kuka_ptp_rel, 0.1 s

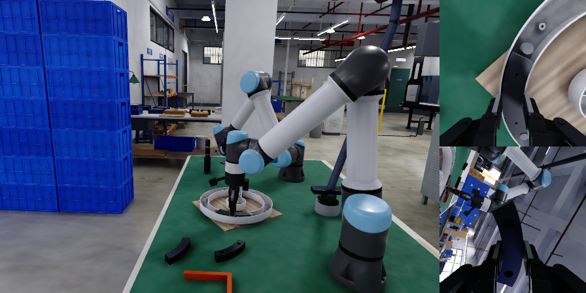R joints -37 29 116 29 50 -138, 407 -324 208, -16 93 34, -45 -38 81, 27. L joints 21 7 128 136 90 -167, 414 144 66, 1 0 -100, -14 -99 0, 28. Camera 462 1150 542, 1 -97 -23, -100 -2 3

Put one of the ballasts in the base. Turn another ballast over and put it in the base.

R: GRIP(0.1)
L: PTP_REL {A1 0.00, A2 0.08, A3 0.04, A4 0.12, A5 0.00, A6 0.00}
L: GRIP(42.8)
